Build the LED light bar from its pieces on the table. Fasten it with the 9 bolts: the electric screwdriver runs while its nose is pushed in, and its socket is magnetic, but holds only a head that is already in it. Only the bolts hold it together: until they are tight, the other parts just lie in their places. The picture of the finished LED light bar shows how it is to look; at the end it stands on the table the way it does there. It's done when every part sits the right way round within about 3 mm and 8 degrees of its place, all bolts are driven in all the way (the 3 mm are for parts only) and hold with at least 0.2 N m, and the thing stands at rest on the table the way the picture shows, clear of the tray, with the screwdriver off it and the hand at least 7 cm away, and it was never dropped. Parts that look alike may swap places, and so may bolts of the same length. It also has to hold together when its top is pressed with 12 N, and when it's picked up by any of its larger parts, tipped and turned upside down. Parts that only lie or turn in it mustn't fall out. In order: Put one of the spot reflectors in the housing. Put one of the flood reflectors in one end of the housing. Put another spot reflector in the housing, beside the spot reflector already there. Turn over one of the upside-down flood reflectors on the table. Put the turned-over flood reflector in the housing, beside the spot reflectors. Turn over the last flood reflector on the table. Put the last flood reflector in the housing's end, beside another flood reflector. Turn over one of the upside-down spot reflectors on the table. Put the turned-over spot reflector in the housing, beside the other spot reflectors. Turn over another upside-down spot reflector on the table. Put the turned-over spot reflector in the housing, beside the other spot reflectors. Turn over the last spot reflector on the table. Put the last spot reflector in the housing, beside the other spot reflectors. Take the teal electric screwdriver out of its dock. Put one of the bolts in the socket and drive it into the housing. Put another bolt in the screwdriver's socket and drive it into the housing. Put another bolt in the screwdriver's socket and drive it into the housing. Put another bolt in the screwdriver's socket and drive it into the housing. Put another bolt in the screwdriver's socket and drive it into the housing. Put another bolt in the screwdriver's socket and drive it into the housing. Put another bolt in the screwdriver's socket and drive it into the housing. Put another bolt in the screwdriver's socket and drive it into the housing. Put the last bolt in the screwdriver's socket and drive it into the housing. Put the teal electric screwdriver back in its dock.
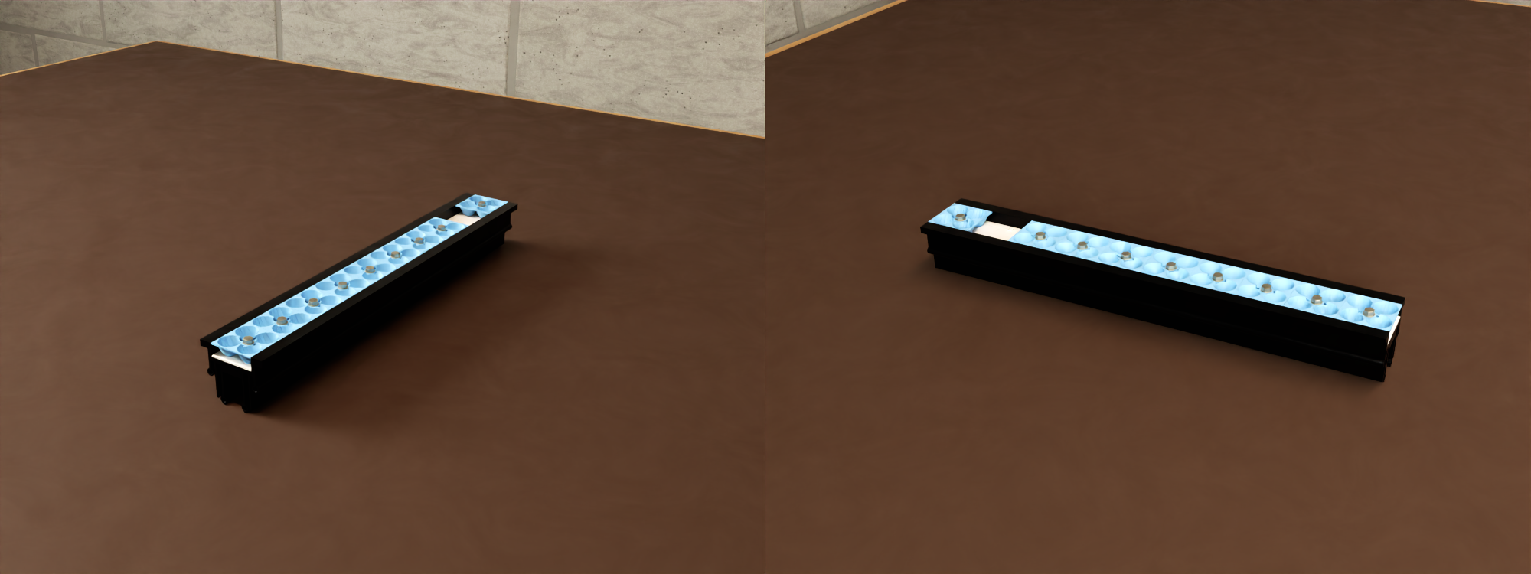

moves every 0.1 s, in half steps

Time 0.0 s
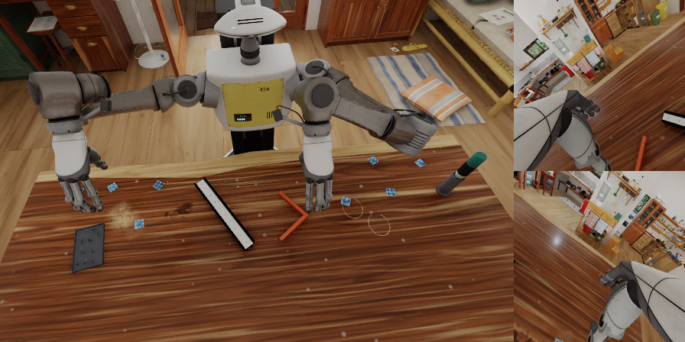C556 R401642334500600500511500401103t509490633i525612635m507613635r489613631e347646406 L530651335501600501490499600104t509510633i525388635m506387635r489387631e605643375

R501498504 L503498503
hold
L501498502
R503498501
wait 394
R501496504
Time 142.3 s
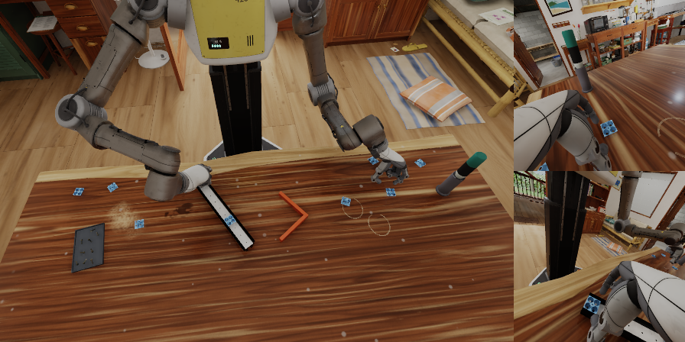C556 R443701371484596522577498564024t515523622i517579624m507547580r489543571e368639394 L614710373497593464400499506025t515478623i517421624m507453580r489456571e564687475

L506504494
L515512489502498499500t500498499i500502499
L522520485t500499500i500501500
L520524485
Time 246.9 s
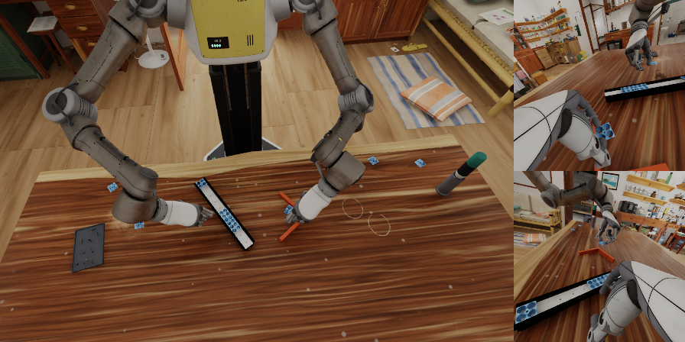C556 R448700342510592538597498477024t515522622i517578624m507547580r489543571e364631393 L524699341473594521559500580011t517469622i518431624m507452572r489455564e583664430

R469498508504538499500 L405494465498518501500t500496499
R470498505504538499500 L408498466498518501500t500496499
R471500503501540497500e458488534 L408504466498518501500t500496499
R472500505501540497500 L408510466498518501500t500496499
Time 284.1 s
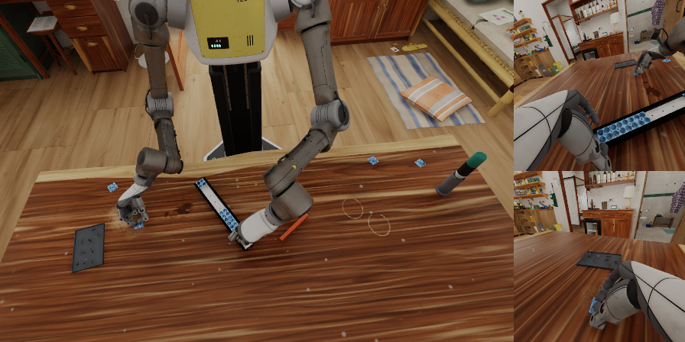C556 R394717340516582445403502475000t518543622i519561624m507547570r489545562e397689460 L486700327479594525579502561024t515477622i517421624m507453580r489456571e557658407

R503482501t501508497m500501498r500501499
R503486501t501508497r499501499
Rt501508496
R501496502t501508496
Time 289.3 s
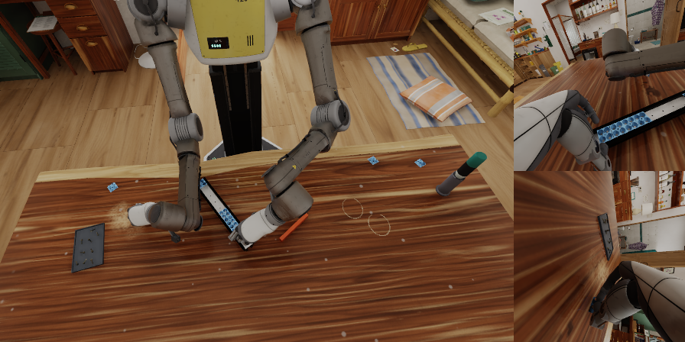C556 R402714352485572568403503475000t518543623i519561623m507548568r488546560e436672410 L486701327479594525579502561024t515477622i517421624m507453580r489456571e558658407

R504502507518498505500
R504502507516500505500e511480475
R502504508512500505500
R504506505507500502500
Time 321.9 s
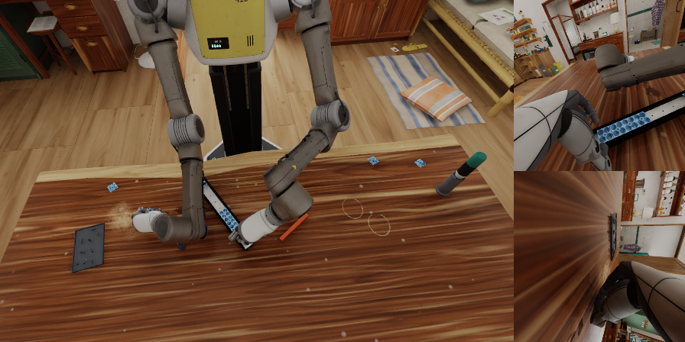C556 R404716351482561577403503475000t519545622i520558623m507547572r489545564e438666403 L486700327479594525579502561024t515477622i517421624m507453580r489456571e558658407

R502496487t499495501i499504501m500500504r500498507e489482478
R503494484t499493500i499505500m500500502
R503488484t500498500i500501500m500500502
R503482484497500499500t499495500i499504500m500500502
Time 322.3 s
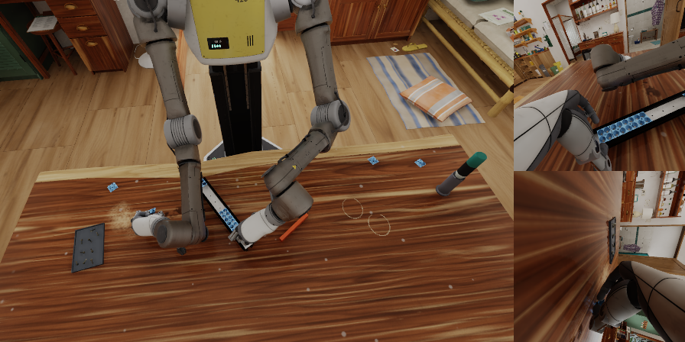C556 R404715347482561577403502475002t517537622i519564624m507547577r489543571e437663399 L486701327479594525579502561024t515477622i517421624m507453580r489456571e558658407

R498476488491500497500t500498500i500502500m500500502
R494468495482500495500t499495500i499505500m500500503
R490466507473502494500t500498500i500502500
R484468516467502494500t499495500i499505500e494540548
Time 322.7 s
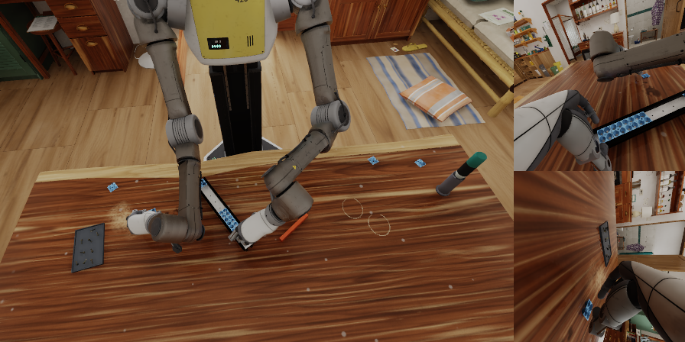C556 R404710345484571569403503475007t517533622i518568624m507547580r489543571e437667403 L486701327478594525579502561024t515477622i517421624m507453580r489456571e558658407

R485472517464502493500t500498500i500502500e485542553
R490478520464502493500t499495500i499504500e483540552
R493484519464502493500t500498500i500502500e484536549
R495488518464502493500t499496500i499504500e482532550
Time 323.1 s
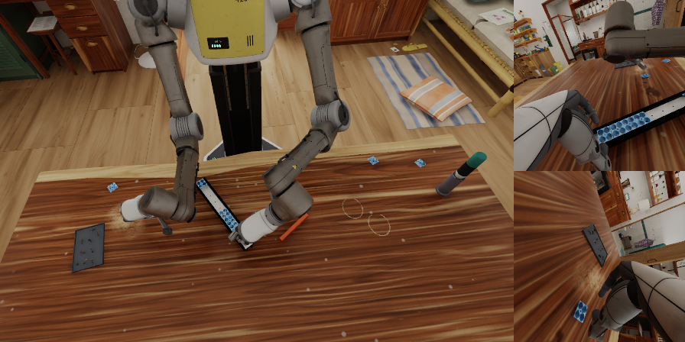C556 R401706348490588547403502476013t516529622i518572624m507547580r489543571e434676415 L486700327478594525579502561024t515477622i517421624m507453580r489456571e558658407

R498490520464502493500t500498500i500502500e478532551
R498490521462502491500t500496500i500503500e469532554
R498494521462502491500i500502500e466532557
R500498521464502493500t500497500i500503500e468528558
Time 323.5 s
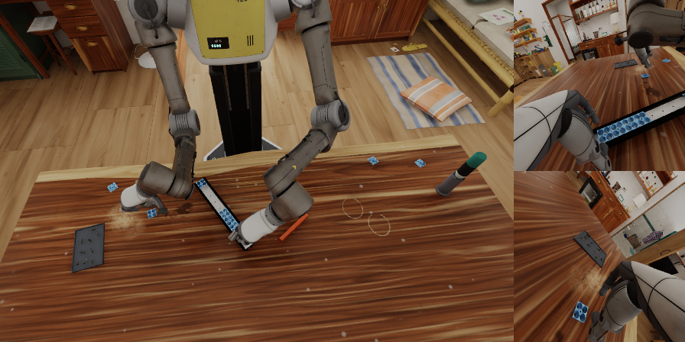C556 R401705350496598521403501476018t516526622i517575624m507547580r489543571e429683427 L486700327478594525579502561024t515477622i517421624m507453580r489456571e558658407

R505502522464502493500e469526560
R507502521462502491500t500498500i500502500e469524567
R509506522462502491500t500498500e474522571
R511510522462502491500e475518573
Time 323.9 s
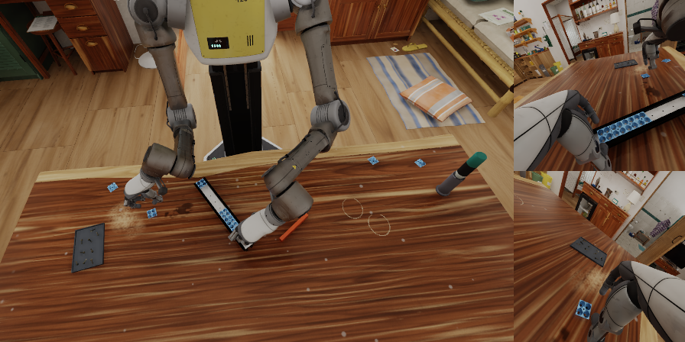C556 R403706353501600494403500478022t515524622i517578624m507547580r489543571e422688442 L486700327478594525579502561024t515477622i517421624m507453580r489456571e558658407

R515514522464502493500e480516576
R517516522464502493500i499501500e482512577
R514516519468500493500e479508567
R509512514479500494500e475504546
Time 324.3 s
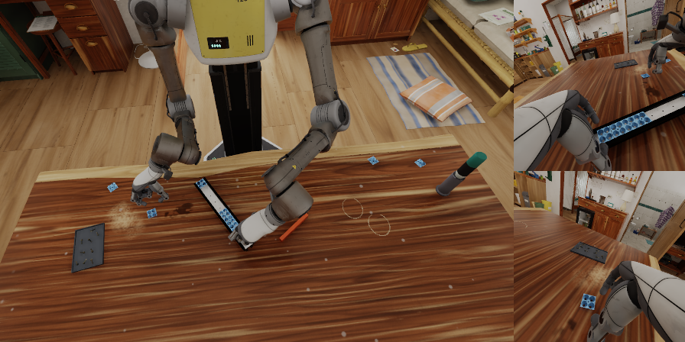C556 R407709356506595469402499479023t515523622i517578624m507547580r489543571e418691458 L486700327478594525579502561024t515477622i517421624m507453580r489456571e557658407

R505506509489500497500
hold
hold
hold
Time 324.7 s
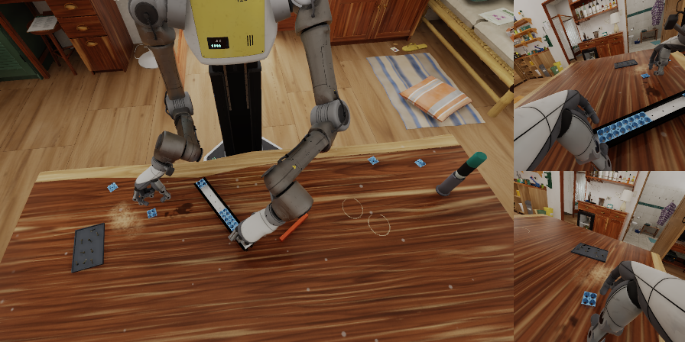C556 R407710356507593465402499479023t515523622i517579624m507547580r489543571e416691462 L486700327479594525579502561024t515477622i517421624m507453580r489456571e557658407

hold
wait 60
R498500501500498500500e486500496
R494504495500492500500e469498495
R488510487499484498500t500501500i500499500e446496496
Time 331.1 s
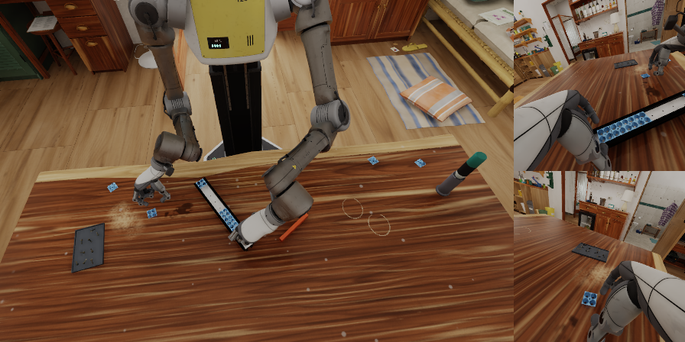C556 R407711356508593465403499476023t515523622i517579624m507547580r489543571e413691462 L486700327478594525579502561024t515477622i517421624m507453580r489456571e557658407

R481520481499476498500e421492496
R479524479499474498500e419490496
R483524486499480498500
R490520495
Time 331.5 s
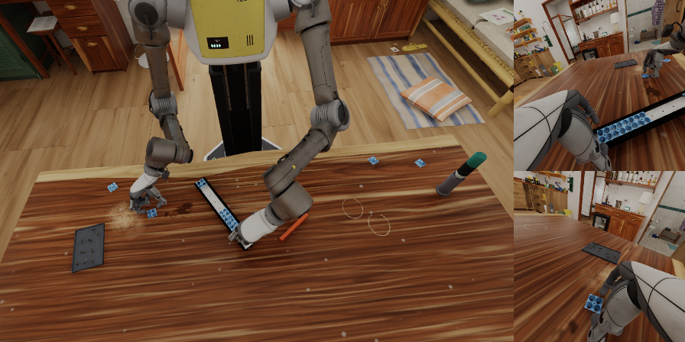C556 R404715352514593467407500462022t515524622i517578624m507547580r489543571e399690462 L486701327479594525579502561024t515477622i517421624m507453580r489456571e557658407

R496512499500496500500
R501506502
hold
hold
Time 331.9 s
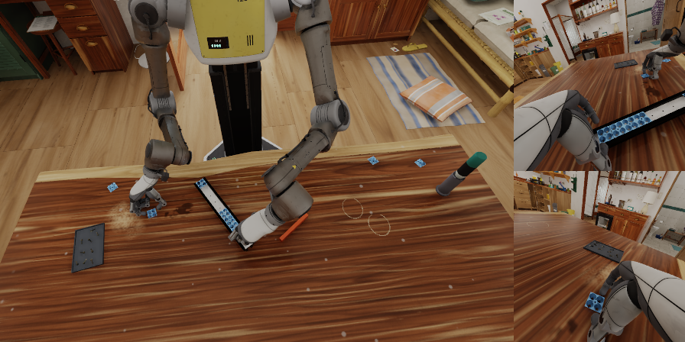C556 R403718352515593467408501460022t515524622i517578624m507547580r489543571e398690462 L486701327479594525579502561024t515477622i517421624m507453580r489456571e557658407

Rt500501500i500498500
Rt501505500i501495500
Rt502508500i501495500
Rt501505500i501495500
Rt501505500i501495500
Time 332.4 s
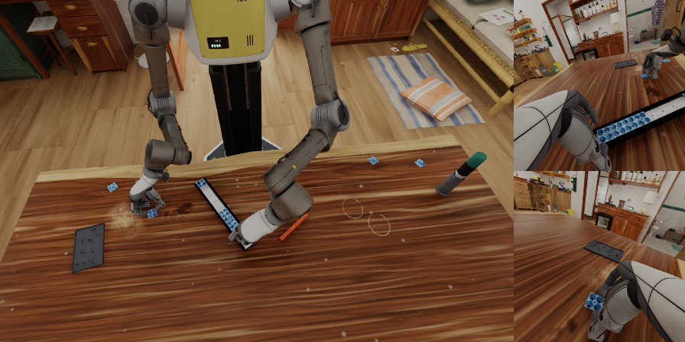C556 R403718352515593467408501460014t516530622i518573624m507547580r489543571e398690462 L486700327479594525579502561024t515477622i517421624m507453580r489456571e557658407

Rt500501499i500498499
Rt500504499i500496498m500500498r500500498
Rt500504499m500500496r500500497
R501498502r500500497
R501496502t500504499m500500496r500500497
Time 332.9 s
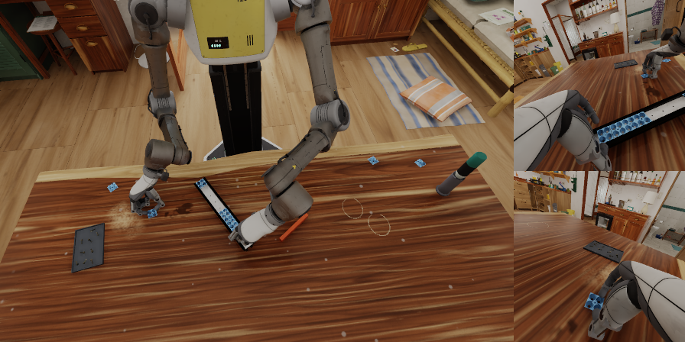C556 R403718352515593467408501460012t516531622i518571623m507547577r489543568e398690462 L486700327479594525579502561024t515477622i517421624m507453580r489456571e557658407

R501494502m500500497r500500497
R500492500m500500497
R500488500i500497500m500500497r500501498
R498480501m500501498r500501498
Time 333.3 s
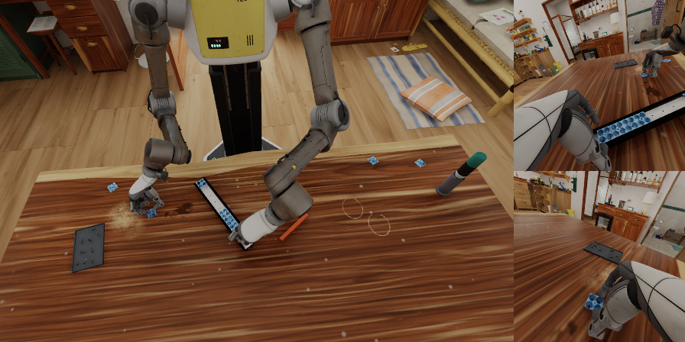C556 R403716352515593467408501460010t517532622i518570623m507547573r489544565e399690462 L486701327479594525579502561024t515477622i517421624m507453580r489456571e557658407

R499474503t500503499m500501498e493498490
R501478502r500501499
Rt500504500i501496499
Rt500504500
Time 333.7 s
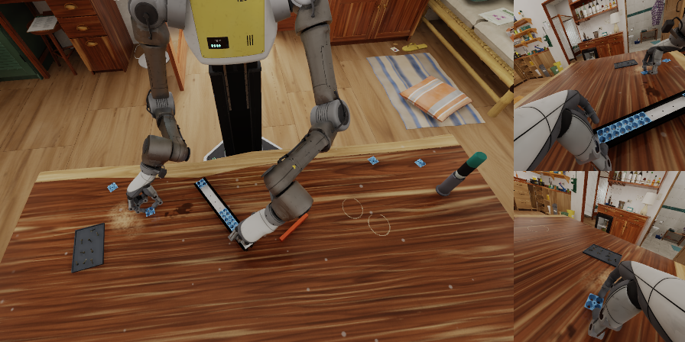C556 R403713352515593467408501460010t517532622i518570624m507548571r489545564e398689461 L486700327479594525579502561024t515477622i517421624m507453580r489456571e557658407

Rt500504499
Rt500504499
Rt500504499
Rt500504499
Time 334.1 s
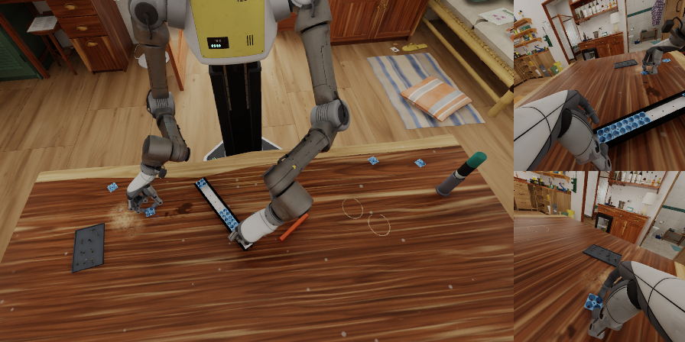C556 R403713352515593467408501460010t517532622i518570624m507548571r489545564e398689461 L486700327479594525579502561024t515477622i517421624m507453580r489456571e557658407

Rt500504499
Rt500504499
Rt500504499
Rt500504499
Rt500504499
Rt500504499
Rt500504499
Rt500504499
Rt500504499
Rt500504499
Rt500504499
Rt500504499
Rt500504499
Rt500504499
Rt500504499
Rt500504499
Rt500504499
Rt500504499
Rt500504499
Rt500504499
Rt500504499
Rt500504499
Rt500504499
Rt500504499
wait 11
R504490501t500504499 L509498510500496500500
R512480498t500504499 L523496518501492502500
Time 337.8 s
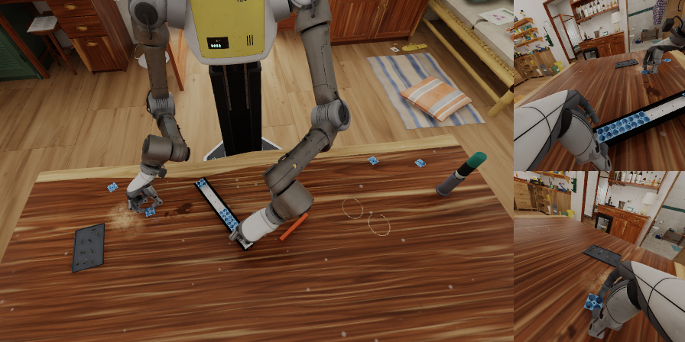C556 R403712351515593467408501460010t517532622i518570624m507548571r489545564e398689461 L487701328478594525578502562024t515477622i517421624m507453580r489456571e558659408

R531466490498498501500 L546494532501486502500
R550454484499496503500e511498457 L566494542503480503500
R567450479501494502500e502494441 L581496552505476503500
R574452476501494502500e510492434 L587500556505474503500
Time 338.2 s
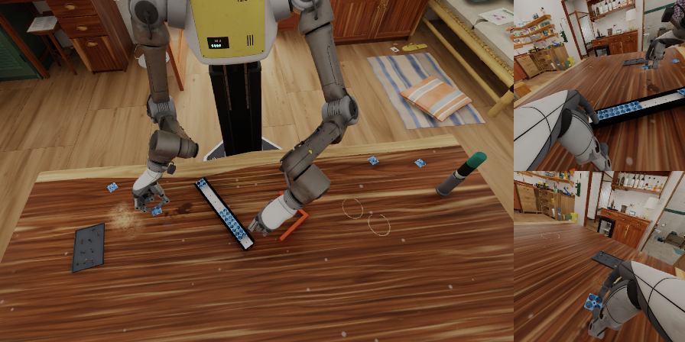C556 R414703348515593467410499457010t517532622i518570624m507548571r489545564e400689453 L501700337473594523568502574024t515477622i517421624m507453580r489456571e569665419

R581464472500494500500e519492433 L588500558506474505500
R587478470500494500500e516488432 L586498559506474505500
R591490469500492500500 L586498561506474505500
R593494468500492500500e545490444 L586498561506472505500
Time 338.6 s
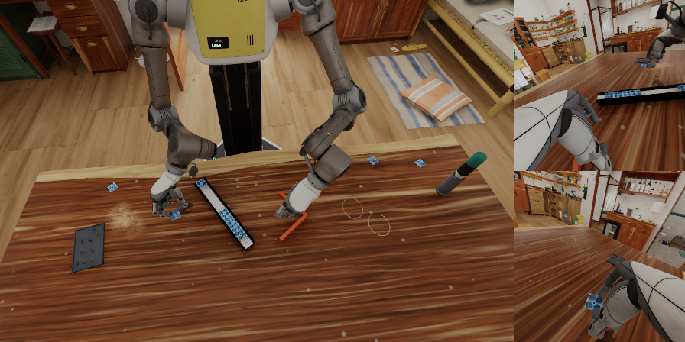C556 R433699341516593468412499453010t517532622i518570624m507548571r489545564e404687440 L519699349466592519552501585024t515477622i517421624m507453580r489456571e582670438

R595496468500492500500 L584500559504474505500
R592496471500492500500 L581500558503474503500
R590498472500494500500 L583500558503474503500
R590498473498494501500e554484458 L586498559504474505500
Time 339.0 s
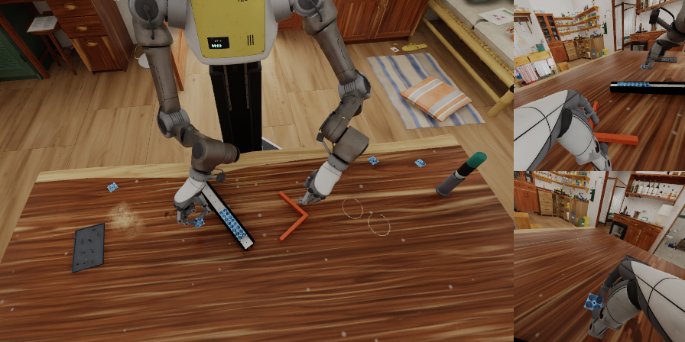C556 R452699334516594469414498449010t517532622i518570624m507548571r489545564e417685431 L537699360460591513534501594024t515477622i517421624m507453580r489456571e591672458

R590498473498492501500 L586500561504474505500e525498591
R588498474500492500500 L583502562504474505500
R588504472500492500500 L582500560504474505500
R589508470498492501500 L586498559504472505500
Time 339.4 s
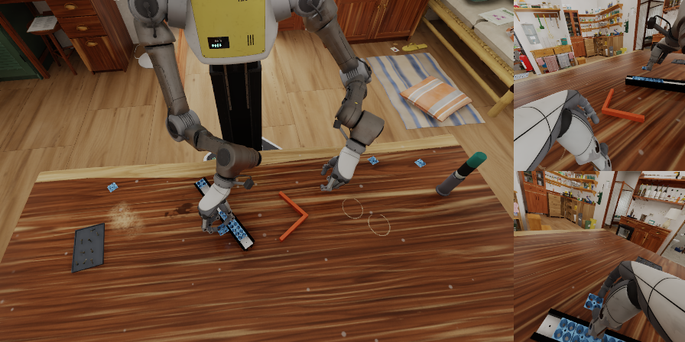C556 R472700328517594469417497444010t517532622i518570624m507548571r489545564e428681422 L555699372454588507515500599024t515477622i517421624m507453580r489456571e596671478

R583514471498492501500e538472454 L588500560503472503500
R574520475t500503499e525470452 L586502561501474504500
R552518479499496498500e514472458 L584500559501474504500
R536510487499496498500e504478467 L582500560502474506500
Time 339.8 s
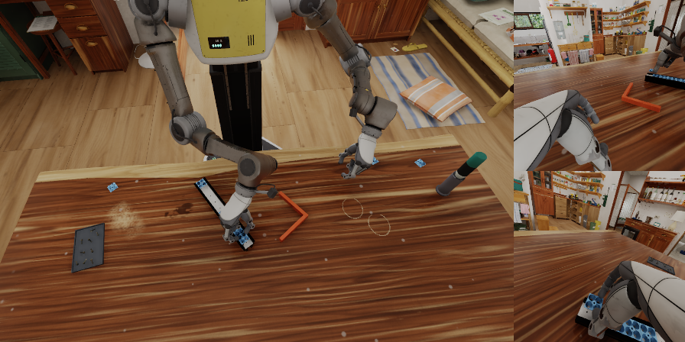C556 R486703323517594469419496441010t517532622i518570624m507548571r489545564e435675414 L573699384450587498495499600024t515477622i517421624m507453580r489456571e598667497

R517504495 L582498560502472506500
Rt500504499 L583498562501472504500e491484570
Rt500504499 L584498559499474504500
Rt500504499 L581500558499474504500
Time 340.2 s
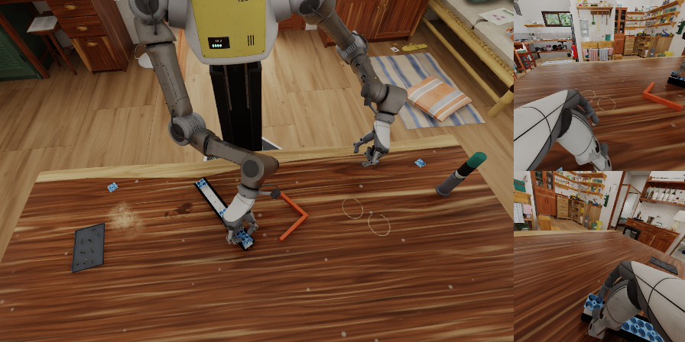C556 R488704323518593469419496441010t517532622i518570624m507548571r489545564e435674412 L591699396448585488475499597024t515477622i517421624m507453580r489456571e596663513

Rt500504499 L579512559499474504500
Rt500504499 L578526559501474504500
L572536555499476504500
L564538549499478503500
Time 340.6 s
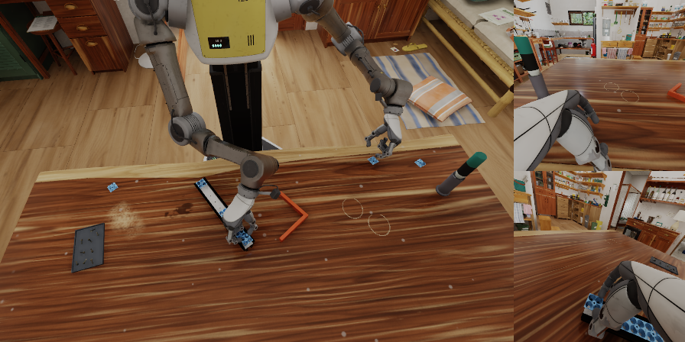C556 R488704322518593469419496441010t517532622i518570624m507548571r489545564e435674412 L606704406448583479460498592024t515477622i517421624m507453580r489456571e593660524

L548532537501484502500
L531522526501490502500
L514512512500494500500
L504502505
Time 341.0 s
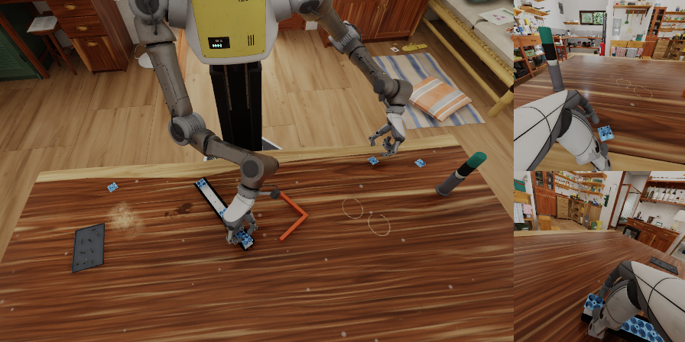C556 R488704322518593469420496441010t517532622i518570624m507548571r489545564e435674412 L614710411449582475452497588024t515477622i517421624m507453580r489456571e590659527

hold
hold
hold
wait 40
R498502501
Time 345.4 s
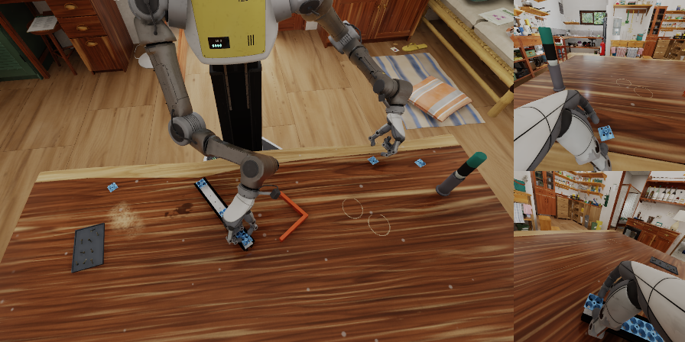C556 R488704322518593469419496441010t517532622i518570624m507548571r489545564e435674412 L614709411449582475452497588024t515477622i517421624m507453580r489456571e590660527

R497510499499498498500
R497516499
R496518499497498497500
R498512501
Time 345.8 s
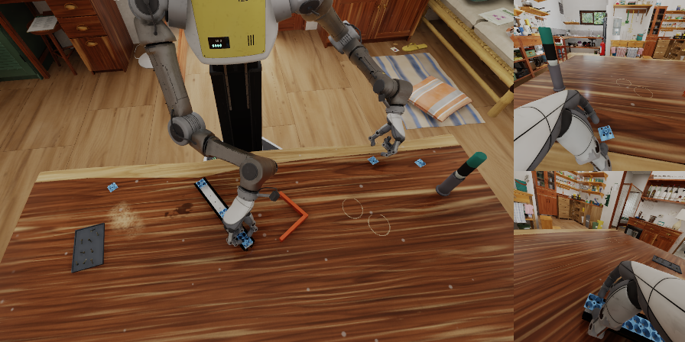C556 R488707322519593469420497440010t517532622i518570624m507548571r489545564e434674412 L614709411449582475452497588024t515477622i517421624m507453580r489456571e590660527

R498506501
hold
R498500501
hold
hold
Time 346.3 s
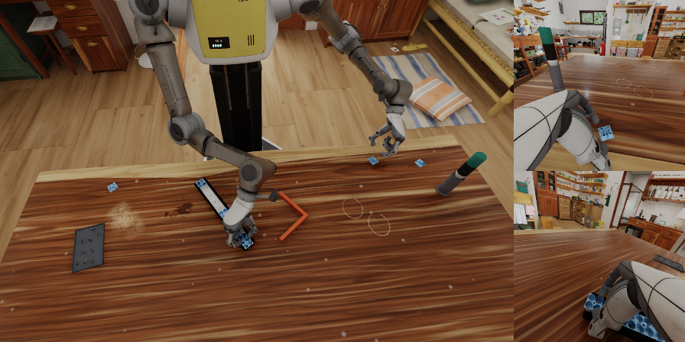C556 R488708322520593468420497440010t517532622i518570624m507548571r489545564e434675413 L614709411449582475452497588024t515477622i517421624m507453580r489456571e590660527

hold
hold
R499498503
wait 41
R498498501503500501500
hold
R498498501504502501500
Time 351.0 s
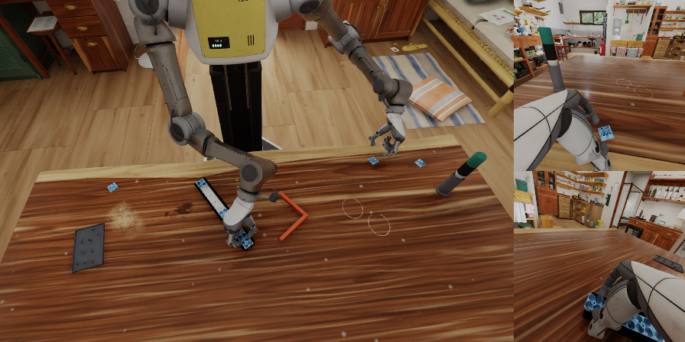C556 R488708322519593469420497440010t517532622i518570624m507548571r489545564e434674412 L614709411449582475452497588024t515477622i517421624m507453580r489456571e590660527

R496500501507504502500
R499498503507504502500
R499498503504502501500t500504499
R498498501
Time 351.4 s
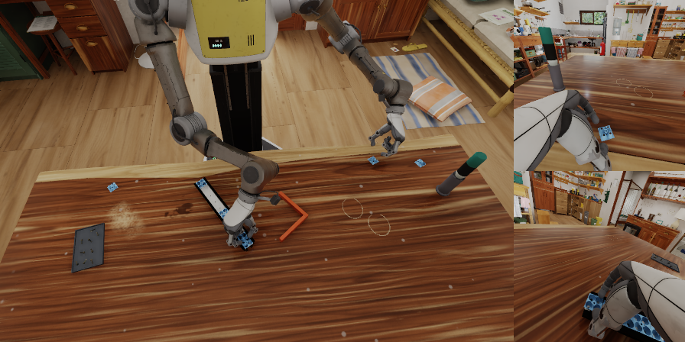C556 R488708322518595473419499441010t517532623i518570624m507548571r489545564e436673411 L614709411449582475452497588024t515477622i517421624m507453580r489456571e590660527

R498498501502500499500
hold
hold
hold
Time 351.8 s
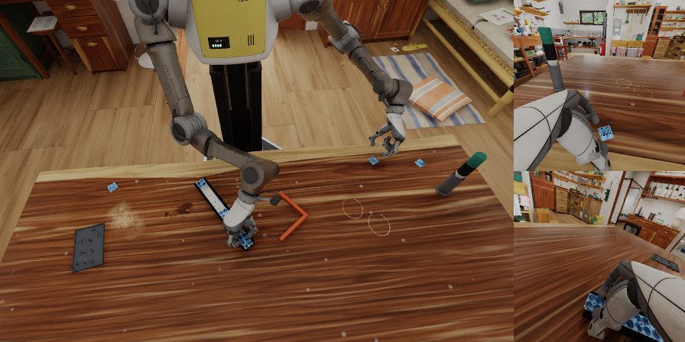C556 R488708322518595474419499441010t517532623i518570624m507548571r489545564e437673411 L614709411449582475452497588024t515477622i517421624m507453580r489456571e590660527

hold
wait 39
Rt500502499i500498499
Rt500501500i500499500
Rt500499500i500501500
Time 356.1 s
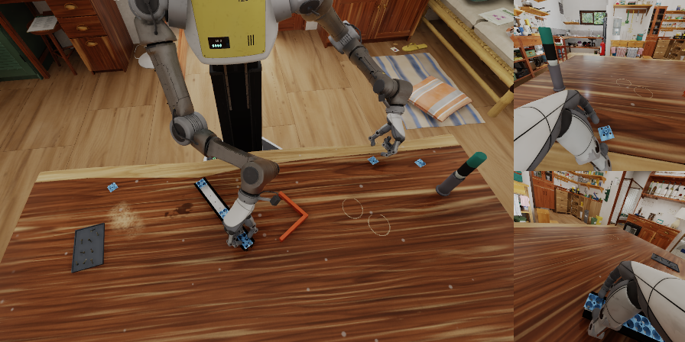C556 R488708322518595474419499441010t517532623i518570624m507548571r489545564e437673411 L614709411449582475452497588024t515477622i517421624m507453580r489456571e590660527

hold
Rt500498500i500502500
hold
Rt500497500i500503500
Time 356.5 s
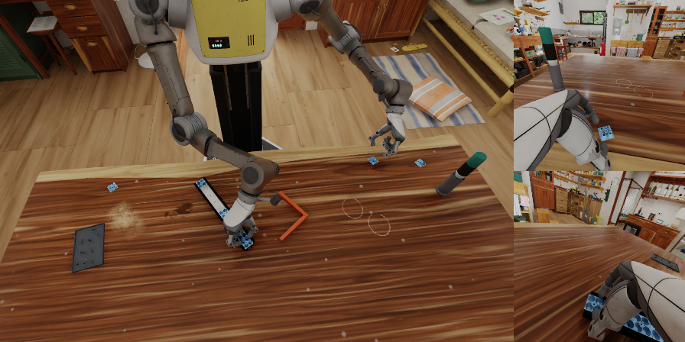C556 R488708322518595474419499441013t516531623i518572624m507548571r489545564e437673411 L614709411449582475452497588024t515477622i517421624m507453580r489456571e590660527

Rt499496500i499504500
hold
Ri500502500
R498496501t499497500i500502500m500500502r500499502
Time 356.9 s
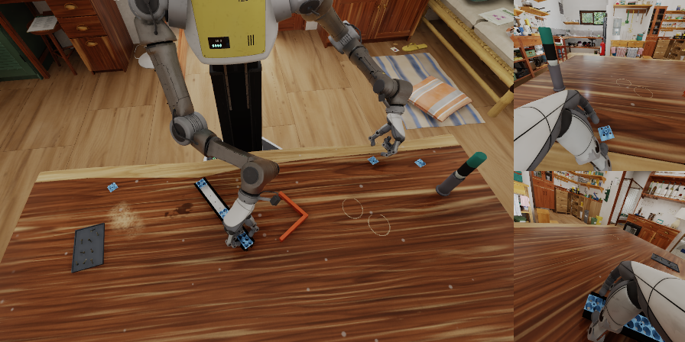C556 R488708322518595474419499441018t516527622i518575624m507548571r489545564e437673411 L614709411449582475452497588024t515477622i517421624m507453580r489456571e590660527

R499490503i500501500m500499505r500499504e498494492
R502480506t499497500i499502500m500500506r500499505 Le496506495
R507470508m500500506r500499505
R509466510t500498500i500502500m500500504e502490487
